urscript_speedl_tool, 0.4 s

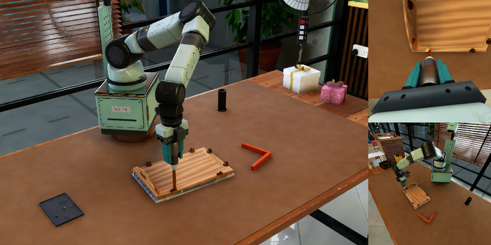R -51 717 1187, 0 100 1, 76 -1 65, 37. Camera 875, -1 45 89, 100 2 0

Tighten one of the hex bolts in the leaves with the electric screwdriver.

speedl(in_tool([0.000, -0.002, 0.003, 0.00, 0.00, 0.00]), a=5)
rq_move(255)
